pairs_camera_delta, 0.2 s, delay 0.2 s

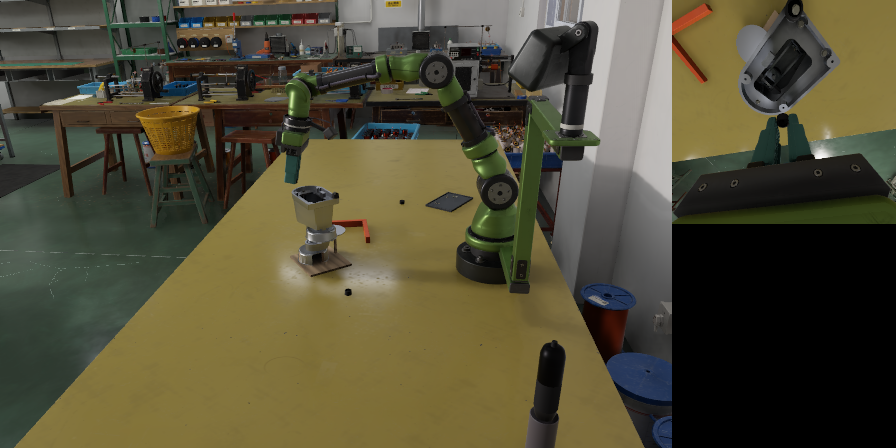R -111 -118 1339, -13 90 41, -16 39 -91, 16. Camera 648, -4 -92 -39

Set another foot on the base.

position x=+0 y=+2 z=-1 grip=-16
